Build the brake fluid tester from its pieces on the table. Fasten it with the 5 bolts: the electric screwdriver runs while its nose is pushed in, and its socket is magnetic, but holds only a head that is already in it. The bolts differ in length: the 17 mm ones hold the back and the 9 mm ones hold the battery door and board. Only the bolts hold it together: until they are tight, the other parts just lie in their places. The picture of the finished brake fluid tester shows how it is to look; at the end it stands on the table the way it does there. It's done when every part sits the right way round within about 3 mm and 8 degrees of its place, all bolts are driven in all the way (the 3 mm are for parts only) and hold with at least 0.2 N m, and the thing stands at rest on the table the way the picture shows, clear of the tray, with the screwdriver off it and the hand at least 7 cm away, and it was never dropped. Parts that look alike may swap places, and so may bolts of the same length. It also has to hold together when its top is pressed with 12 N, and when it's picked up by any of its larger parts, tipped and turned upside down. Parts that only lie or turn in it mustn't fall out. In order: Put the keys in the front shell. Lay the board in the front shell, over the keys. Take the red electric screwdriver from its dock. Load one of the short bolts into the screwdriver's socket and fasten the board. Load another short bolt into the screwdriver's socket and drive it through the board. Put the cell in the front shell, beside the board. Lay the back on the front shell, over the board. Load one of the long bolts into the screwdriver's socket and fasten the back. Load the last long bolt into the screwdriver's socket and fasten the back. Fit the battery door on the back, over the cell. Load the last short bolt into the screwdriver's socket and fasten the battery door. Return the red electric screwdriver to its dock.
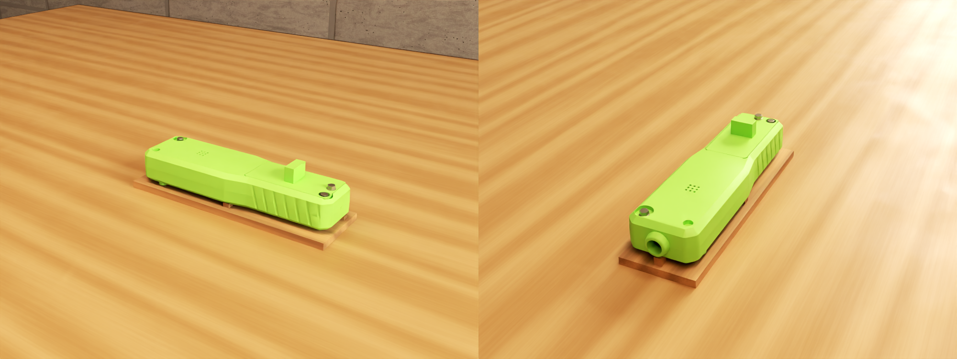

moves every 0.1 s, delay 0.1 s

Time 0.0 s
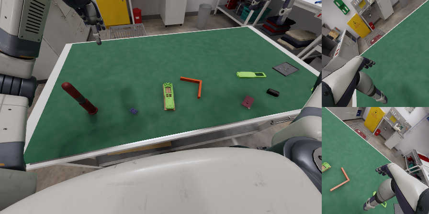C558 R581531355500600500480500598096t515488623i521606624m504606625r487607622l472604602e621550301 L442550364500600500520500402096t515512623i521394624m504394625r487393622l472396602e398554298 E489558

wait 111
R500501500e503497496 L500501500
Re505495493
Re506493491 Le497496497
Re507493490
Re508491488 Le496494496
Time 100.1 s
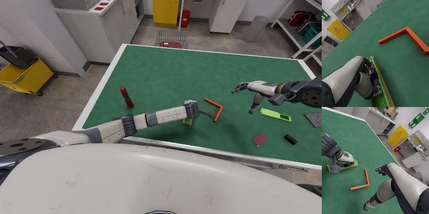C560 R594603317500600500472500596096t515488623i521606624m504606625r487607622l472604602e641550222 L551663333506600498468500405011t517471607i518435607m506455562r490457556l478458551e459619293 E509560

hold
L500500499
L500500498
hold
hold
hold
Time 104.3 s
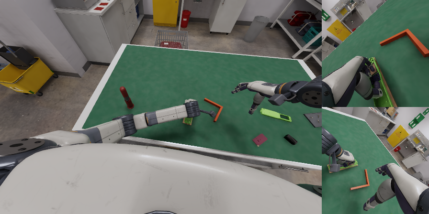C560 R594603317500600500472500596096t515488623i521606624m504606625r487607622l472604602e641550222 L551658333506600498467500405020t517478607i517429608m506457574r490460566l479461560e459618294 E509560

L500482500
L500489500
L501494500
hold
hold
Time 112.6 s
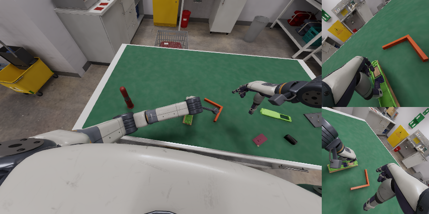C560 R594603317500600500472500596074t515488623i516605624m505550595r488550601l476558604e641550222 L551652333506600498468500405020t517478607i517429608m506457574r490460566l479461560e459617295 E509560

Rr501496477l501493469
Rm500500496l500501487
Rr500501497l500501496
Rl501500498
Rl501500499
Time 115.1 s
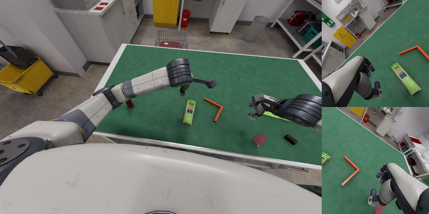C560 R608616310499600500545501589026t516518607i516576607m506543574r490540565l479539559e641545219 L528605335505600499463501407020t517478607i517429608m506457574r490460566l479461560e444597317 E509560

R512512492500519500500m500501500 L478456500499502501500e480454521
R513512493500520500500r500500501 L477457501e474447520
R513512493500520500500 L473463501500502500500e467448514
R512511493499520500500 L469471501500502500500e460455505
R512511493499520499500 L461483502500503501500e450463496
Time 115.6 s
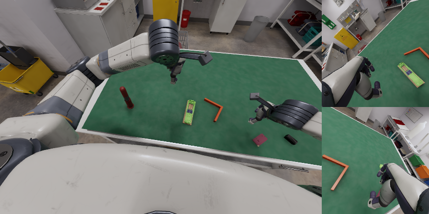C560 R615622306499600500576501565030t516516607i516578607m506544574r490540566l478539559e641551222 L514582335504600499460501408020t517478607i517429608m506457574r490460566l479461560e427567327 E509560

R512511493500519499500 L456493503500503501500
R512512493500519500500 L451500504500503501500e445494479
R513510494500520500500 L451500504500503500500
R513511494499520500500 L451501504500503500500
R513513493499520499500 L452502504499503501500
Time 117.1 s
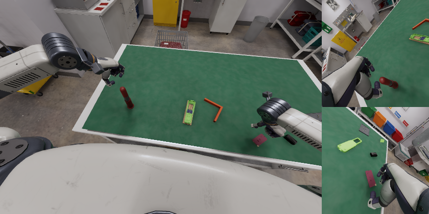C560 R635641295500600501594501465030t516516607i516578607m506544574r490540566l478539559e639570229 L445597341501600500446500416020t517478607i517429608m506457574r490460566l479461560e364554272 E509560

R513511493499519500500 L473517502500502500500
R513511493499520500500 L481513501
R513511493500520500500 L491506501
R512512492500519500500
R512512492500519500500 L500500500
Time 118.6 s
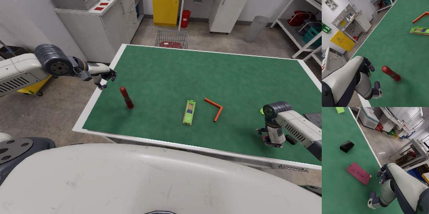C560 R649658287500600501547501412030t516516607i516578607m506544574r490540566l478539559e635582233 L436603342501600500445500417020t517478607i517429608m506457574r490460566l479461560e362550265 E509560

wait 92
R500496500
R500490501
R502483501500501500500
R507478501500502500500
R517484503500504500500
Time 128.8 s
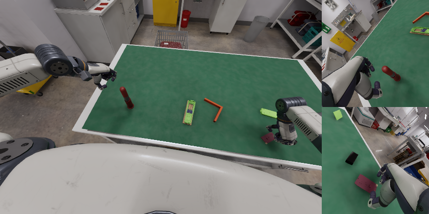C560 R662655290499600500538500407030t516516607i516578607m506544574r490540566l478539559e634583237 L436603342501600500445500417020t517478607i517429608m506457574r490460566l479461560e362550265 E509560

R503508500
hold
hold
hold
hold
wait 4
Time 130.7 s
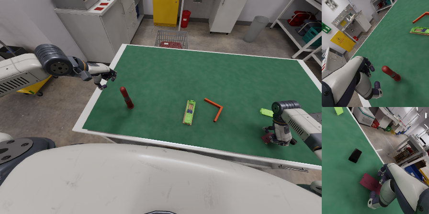C560 R663663290499600500537500407030t516516607i516578607m506544574r490540566l478539559e632587241 L436603342501600500445500417020t517478607i517429608m506457574r490460566l479461560e362550265 E509560

R500511499
R500507500
R500504500
hold
R500502500
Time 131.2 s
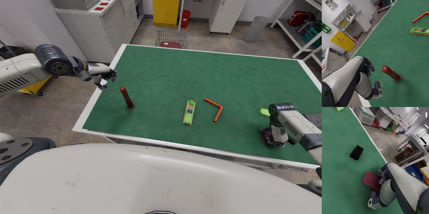C560 R663666291500600500537500407030t515516607i516578607m506544574r490540566l478539559e631588241 L436603342501600500445500417020t517478607i517429608m506457574r490460566l479461560e362550265 E509560

Rt501503499i500497500
hold
Rt501507499i501494499m500500497r500500497l501501498
Rt500510499i501490498
Rt500506499i501494499m500500497r500500497l501500497
Rt501507498i501493498m500500497r500500497l500500498
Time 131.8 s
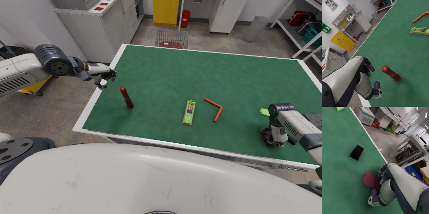C560 R663666290500600500537500407022t516521606i517573607m506544571r490540563l479540557e631588241 L436603342501600500445500417020t517478607i517429608m506457574r490460566l479461560e362550265 E509560

Rm500500497r500500497l500500498
Rt501508498i501491498m500500497r500500497l500500498
Rm500500497r500500497l501501498
Ri501491498m500500497l501501498
Rt501505500i501494500m500500497r500501498l500501498
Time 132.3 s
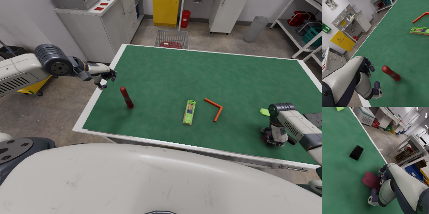C560 R663666290500600500537500407020t516522605i517572606m506544566r490540559l479540553e632588241 L436603342501600500445500417020t517478607i517429608m506457574r490460566l479461560e363550265 E509560

R500503501500500500500t500502500i500498500m500500499
Rm500500501r499502500l500500501
Rm500500503r499501502
hold
Rl500500501
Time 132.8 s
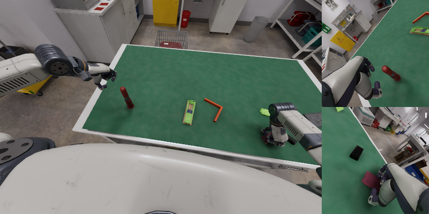C560 R663666291500600500537500407020t516523605i517572606m506544567r490542560l478541554e632588242 L436603342501600500445500417020t517478607i517429608m506457574r490460566l479461560e363550265 E509560

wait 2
R500503500
hold
R501502500
hold
R501501500
hold
R501500500
Ri500497500
R500499500
R500497500
R501494500t501502500
R501488500
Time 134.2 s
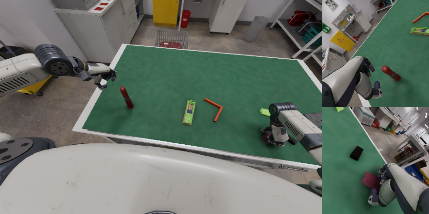C560 R663665290500600500537500407020t516523606i517572607m506544567r490542560l478541554e632587241 L436603342501600500445500417020t517478607i517429608m506457574r490460566l479461560e362550265 E509560

R500482500m500500499r500500499
R500481500l501500499
R500485500
R500491500m500500499r500501499l500500499
R500496500t500502499r500501499
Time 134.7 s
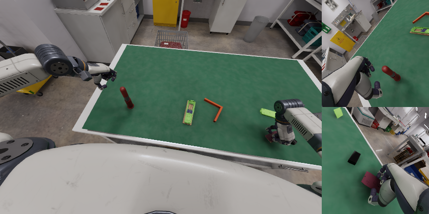C560 R663658290500600500537500407020t517522606i517572607m506544567r490542559l479541554e634584239 L436603342501600500445500417020t517478607i517429608m506457574r490460566l479461560e362550265 E509560

Ri500498500m500500499
R500500500
Rt500501500
Ri500499499
Rm500500501r500499500
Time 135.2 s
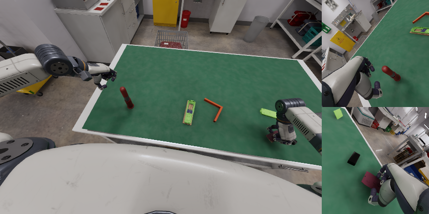C560 R663657290500600500537500407020t517522606i517572607m506544565r490542558l478541553e634584239 L436603342501600500445500417020t517478607i517429608m506457574r490460566l479461560e362550265 E509560

Rr500499501l501500501
Rm500500502
Rm500500501
Ri500498500
Rm500500499r500500499l500500499
hold
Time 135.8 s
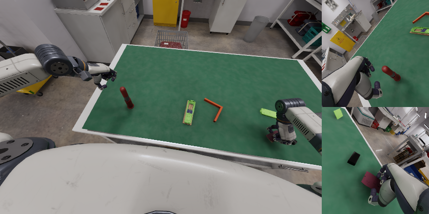C560 R663657290500600500537500407020t517522606i517572607m506544567r490541559l479541554e634584239 L436603342501600500445500417020t517478607i517429608m506457574r490460566l479461560e362550265 E509560

hold
Ri500499499
Rl500500501
Rm500500501r500500501
Ri500499500
hold
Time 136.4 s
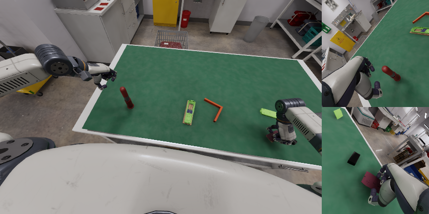C560 R663657290500600500537500407020t517522606i517572607m506544567r490541559l478541554e634584239 L436603342501600500445500417020t517478607i517429608m506457574r490460566l479461560e362550265 E509560

Rt501503499i500497500m500500499r500500499
Rl501500499
hold
Ri500498499
Rt500502499m500500501r500500501l500500501
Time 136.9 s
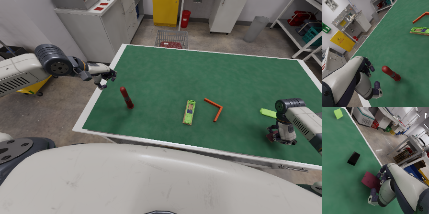C560 R663657290500600500537500407020t517522606i517572607m506544566r490541559l479540553e634584239 L436603342501600500445500417020t517478607i517429608m506457574r490460566l479461560e362550265 E509560

Rt500502500m500500502
Rr500500502l500500502
Rm500500502
Ri500499500
Rr500500501
hold
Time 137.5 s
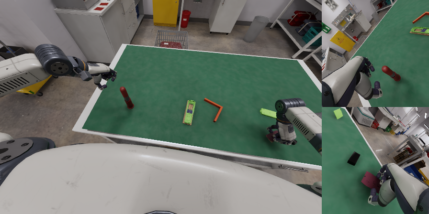C560 R663657290500600500537500407020t517522607i517572607m506544569r490541561l478540555e634584239 L436603342501600500445500417020t517478607i517429608m506457574r490460566l479461560e362550265 E509560

Rm500500501l501499501
Rt500501499
hold
hold
Rr500500501
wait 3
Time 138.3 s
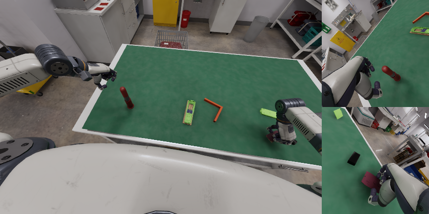C560 R663657290500600500537500407020t517522606i517572607m506544570r490541562l479539556e634584239 L436603342501600500445500417020t517478607i517429608m506457574r490460566l479461560e362550265 E509560

hold
Rr500500499
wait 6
Ri500498499
R499499500500499500500
R498498501500498500500
R497497501500496500500t500502500
R495496502500495500500m500500499
R493494503500493500500l500501499
R491492504500491500500r500500499
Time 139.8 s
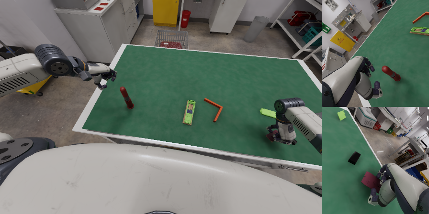C560 R662655291500600500543500410020t517522607i517572607m506544569r490541562l479539556e634582238 L436603342501600500445500417020t517478607i517429608m506457574r490460566l479461560e362550265 E509560

R489491505500489500500
R487489506500487500500
R485488506500485500500
R483487507500483500500
R483486507500483500500
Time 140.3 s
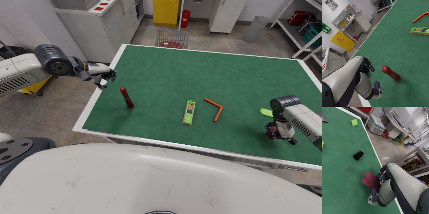C560 R655650294500600500562500422020t517522607i517572607m506544569r490541561l479540555e636579235 L436603342501600500445500417020t517478607i517429608m506457574r490460566l479461560e362550265 E509560

R483486507500483500500
R484486507500483500500
R483486508500483501500
R483486508500483500500
R484486507500483500500
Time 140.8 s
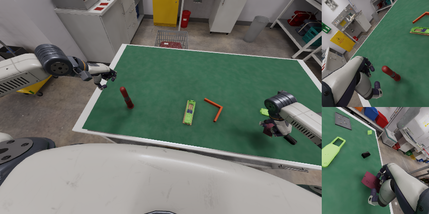C560 R646642298500600500583500445020t517522607i517572607m506544569r490541561l479540555e638574233 L436603342501600500445500417020t517478607i517429608m506457574r490460566l479461560e362550265 E509560

R484487507500483500500
R483486507500482500500
R483486507500482501500
R484486507500483501500
R484487507500483500500
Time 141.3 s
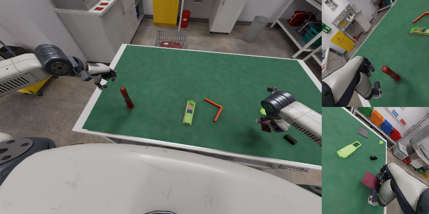C560 R639636301500600500596500471020t517522607i517572607m506544569r490541561l479540555e639571231 L436603342501600500445500417020t517478607i517429608m506457574r490460566l479461560e362550265 E509560

R483488507501483500500
R483490507501483500500
R484492507500483500500
R484494508500483500500
R484496508500483500500
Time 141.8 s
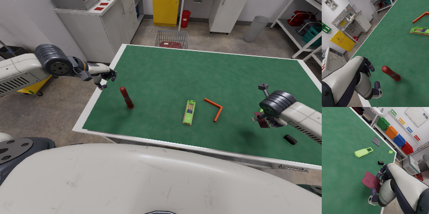C560 R629630305500600500600500504020t517522607i517572607m506544569r490541561l479540555e640568230 L436603342501600500445500417020t517478607i517429608m506457574r490460566l479461560e362550265 E509560

R484497508500483500500
R484497508500483500500
R483498508500483501500
R483500508501483501500
R483500508501483500500
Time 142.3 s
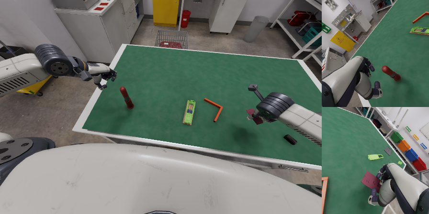C560 R621628310500600500594500534020t517522607i517572607m506544569r490541561l479540555e640567230 L436603342501600500445500417020t517478607i517429608m506457574r490460566l479461560e362550265 E509560

R483500508500483500500
R483500508500482500500
R484500507500483500500
R484499507500483500500
R483499507500482501500i500498500
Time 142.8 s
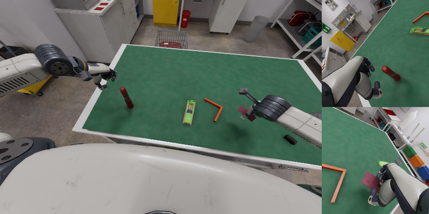C560 R612629314500600500579500561020t517522607i517572607m506544569r490541561l479540555e640568230 L436603342501600500445500417020t517478607i517429608m506457574r490460566l479461560e362550265 E509560

R484500507501482501500e501495501
R484500507501483500500
R484499508501483500500
R484500507500483500500t500501499i500499499m500500501r500500501
R484501507500483500500l500499501
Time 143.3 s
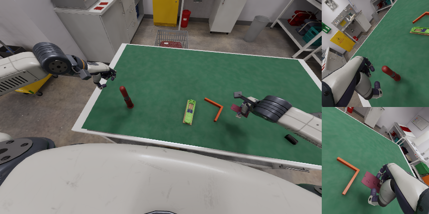C560 R603627317499600501556500583020t517522607i517571608m506544569r490541561l479540555e640566230 L436602342501600500445500417020t517478607i517429608m506457574r490460566l479461560e362550265 E509560

R484501507500483501500i500499500
R488500505500488501500m500500501r500500501
Rt500502500i500498500
R499500501501499500500i500498499m500500499r500500499
hold
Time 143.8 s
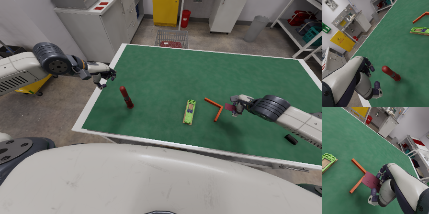C560 R598627320499600500539500592020t516522606i517572608m506544570r490541562l479539556e640566231 L436602342501600500445500417020t517478607i517429608m506457574r490460566l479461560e362550265 E509560

R500500500500500500500t500501499
Rm500500501r500500501
R498500501500498500500t501501500
R492500503500492500500
R486500505500486500500
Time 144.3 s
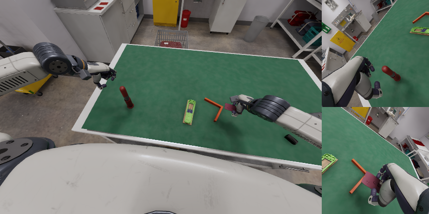C560 R597628320499600501537500593020t517522607i517571607m506544570r490541562l479539556e640567231 L436602342501600500445500417020t517478607i517429608m506457574r490460566l479461560e362550265 E509560

R483500507500483500500
R483500508500482500500i500499500
R484501508500483500500
R485502507500484500500
R484503507500485501500
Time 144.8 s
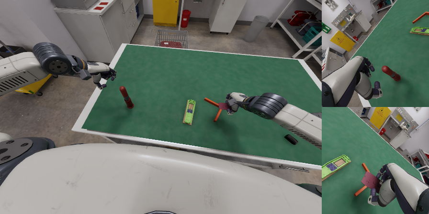C560 R589628324499600500507500600020t517522607i517571607m506544570r490541562l479539556e639570234 L436602342501600500445500417020t517478607i517429608m506457574r490460566l479461560e362550265 E509560

R485504507500485501500l500500501
R486505507500486500500m500500501
R486505506500486500500r500499501
R486506505500486500500
R487507505501486501500t500501500
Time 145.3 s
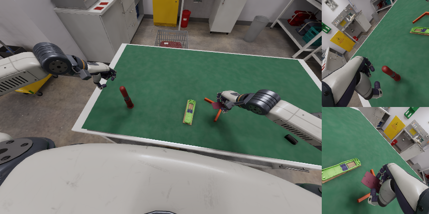C560 R581630327499600500481500598020t517522607i517571607m506544571r490540563l478539557e638573239 L436602342501600500445500417020t517478607i517429608m506457574r490460566l479461560e362550265 E509560

R488507506501487501500m500500501
R488508506500487500500r500500501l500500501e496504510
R487508506500487500500
R487508506500487500500i500500499
R488508506500488500500i500500499
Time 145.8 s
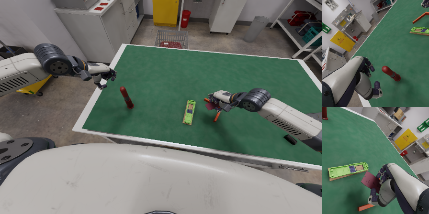C560 R574635330498600500458500591020t517522607i517571607m506544572r490540564l478539558e635578244 L436603342501600500445500417020t517478607i517429608m506457574r490460566l479461560e362550265 E509560

R489508506500488500500
R488508505500488500500t500502499i500499500
R488507505500488500500t499503499i500497500m500500498r500501498l501500499
R488507505500488501500t500503499m500500497r500500497l501501498
R488508505500488501500m500500497r500500497l501500498
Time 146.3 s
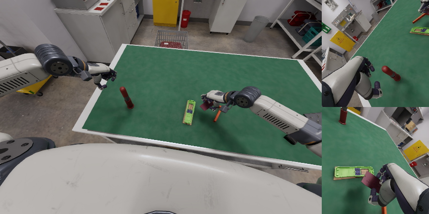C560 R568639333499600499439500579020t516523607i517572607m506544571r490541563l479539557e633581250 L436603342501600500445500417020t517478607i517429608m506457574r490460566l479461560e362550265 E509560

R488508505500488500500m500500497r500500497l500500498
R489508505500487500500t500502499i500498499r500501498l500500498
R488508505500487500500r500501499
R488508505500488500500t500501499m500500501r500500501l500500501
R488508506500488500500i500499500m500500502
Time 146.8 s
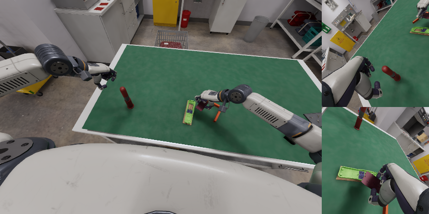C560 R562644336499600499423500564020t516522606i517571607m506544567r490541560l479540554e629585256 L436603342501600500445500417020t517478607i517429608m506457574r490460566l479461560e362550265 E509560

R488509506500488500500
R488509505500488500500r500500501
R489510505500488500500
R489511505500489500500t500501500m500500501
R489513504500489500500
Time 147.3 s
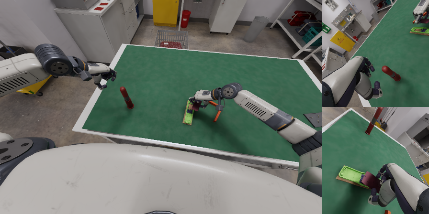C560 R556649338499600499411500545020t516523606i517572608m506544569r490541562l479540556e623590264 L436603342501600500445500417020t517478607i517429608m506457574r490460566l479461560e362550265 E509560

R490514504500490500500
R492514503500492500500l500500501
R494512502500494500500r500500501
R496511501500495500500
R498510501m500500501
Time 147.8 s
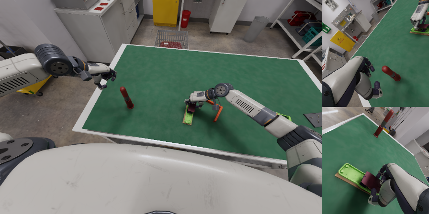C560 R552655340499600498405500532020t516522606i517572608m506544570r490541562l479540557e618593268 L436603342501600500445500417020t517478607i517429608m506457574r490460566l479461560e362550265 E509560

R498508501
R499506501500499500500r500500501
R500503500
hold
Rl500500501
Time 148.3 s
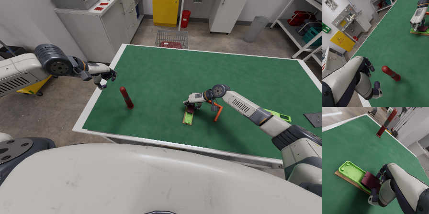C560 R551659340499600498404500529020t516522606i517572608m506544571r490541563l479540557e617595269 L436603342501600500445500417020t517478607i517429608m506457574r490460566l479461560e362550265 E509560

R500500500
Rm500499501
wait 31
Rt501500500
hold
hold
hold
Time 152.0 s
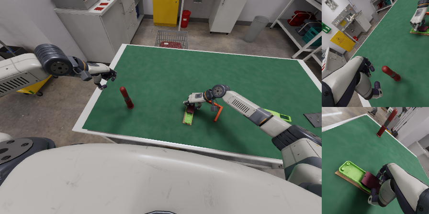C560 R551659340499600498404500529020t517522607i517571608m506543572r490541564l478540558e617595269 L436603342501600500445500417020t517478607i517429608m506457574r490460566l479461560e362550265 E509560

hold
hold
Rr500500501
Rm500500501
hold
hold
Rl501499501
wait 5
Rt499500500
hold
Ri500500499
hold
hold
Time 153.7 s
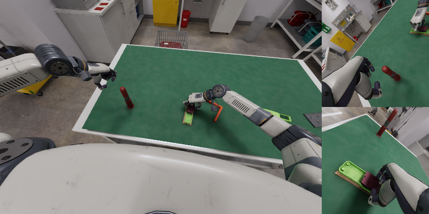C560 R551659340499600498404500529020t516522607i517571607m506543573r490541565l479539559e617595269 L436603342501600500445500417020t517478607i517429608m506457574r490460566l479461560e362550265 E509560

Rt501502499i500499500
Rt501503499i500497500m500500498r500500498l500501498
Rm500500497r500500497l500500497
Rm500500497
Ri500498499m500500497r500500497l500500498
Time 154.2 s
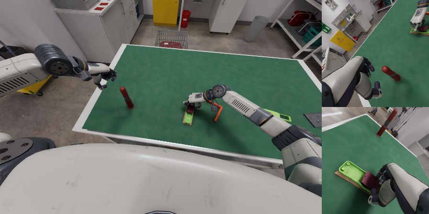C560 R551659340499600498404500529020t517522606i517571607m506543571r490541563l479539557e617595269 L436603342501600500445500417020t517478607i517429608m506457574r490460566l479461560e362550265 E509560

hold
Rt500502500m500501499l500501499
Rr499500501l500501500
Rm500500501
Ri500499500r500500501l500500501
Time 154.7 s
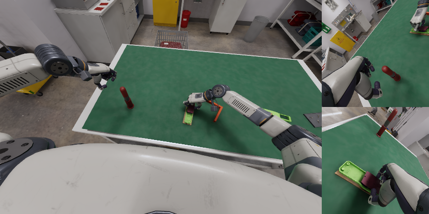C560 R551659340499600498404500529020t517522607i517571607m506544568r490541561l479540555e617595269 L436603342501600500445500417020t517478607i517429608m506457574r490460566l479461560e362550265 E509560

Rm500500501
Rt500501499r500500501
Rm500500501
Rl501500501
hold
